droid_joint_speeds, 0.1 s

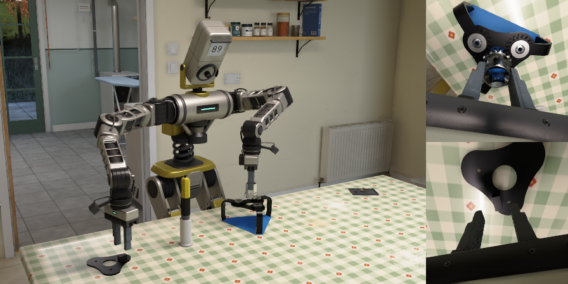R joints 88 69 -115 54 -74 69 -115, 427 -592 65, 0 0 -100, -99 -14 0, 40. L joints 102 -3 -112 74 -72 73 -65, 446 -65 151, 0 1 -100, 68 -73 0, 35. Torso joints 392. Base. Camera 1661 -1254 703, -75 62 -23, 64 77 0

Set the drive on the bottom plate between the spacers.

[0.00, 0.00, 0.00, 0.00, 0.00, 0.00, 0.00, 0.63, 0.00, 0.00, 0.00, 0.00, 0.00, 0.00, 0.00, 1.00, 0.000, 0.000, 0.000, 0.00]
